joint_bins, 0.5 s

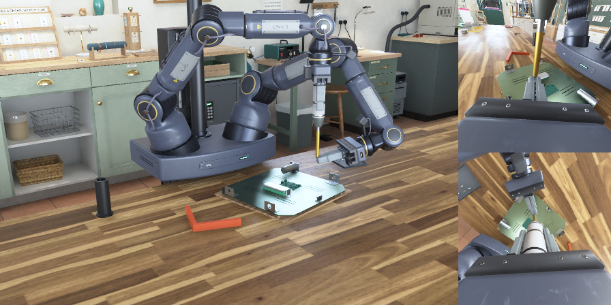R joints -35 53 23 58 -30 89 1, 454 141 288, 0 1 -100, 83 -56 0, 35. L joints 11 60 -16 76 46 100 32, 459 153 120, -37 -90 -23, -92 38 0, 1. Torso joints 481. Base. Camera 1546 -836 614, -81 50 -31, 53 85 -2

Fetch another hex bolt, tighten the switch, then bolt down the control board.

125 127 120 127 134 127 200 0 128 128 128 128 128 128 128 1 128 128 128 128
